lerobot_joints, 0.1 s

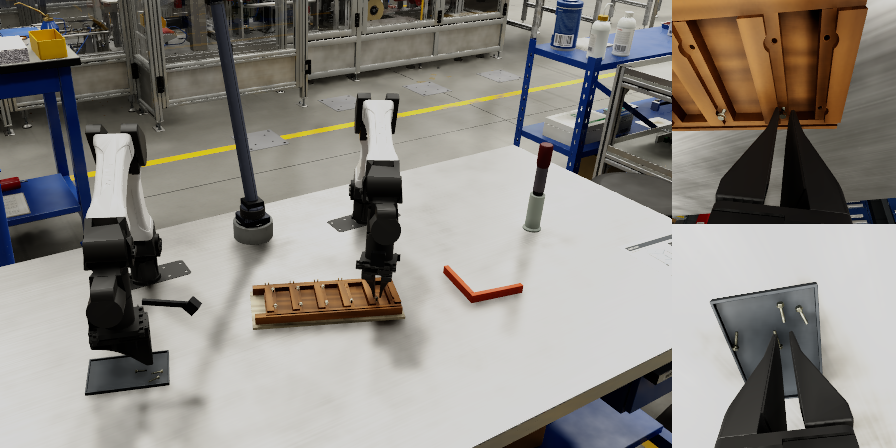R joints -23 18 101 60 90 83, 391 -395 43, 0 -1 -100, 96 -28 1, 11. L joints 30 30 83 53 88 -9, 423 92 45, 20 -15 -97, 63 78 1, 10. Camera 1417 -640 873, -75 47 -48, 52 85 2
{"right_j1.pos": -23.2, "right_j2.pos": 18.3, "right_j3.pos": 101.1, "right_j4.pos": 60.2, "right_j5.pos": 90.2, "right_j6.pos": 83.2, "right_grip.pos": 15, "left_j1.pos": 30.0, "left_j2.pos": 29.8, "left_j3.pos": 83.3, "left_j4.pos": 52.6, "left_j5.pos": 88.1, "left_j6.pos": -8.7, "left_grip.pos": 13}

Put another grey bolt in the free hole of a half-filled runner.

{"right_j1.pos": -23.2, "right_j2.pos": 18.3, "right_j3.pos": 101.1, "right_j4.pos": 60.2, "right_j5.pos": 90.2, "right_j6.pos": 83.2, "right_grip.pos": 15, "left_j1.pos": 30.0, "left_j2.pos": 29.8, "left_j3.pos": 82.4, "left_j4.pos": 53.7, "left_j5.pos": 88.1, "left_j6.pos": -8.7, "left_grip.pos": 17}
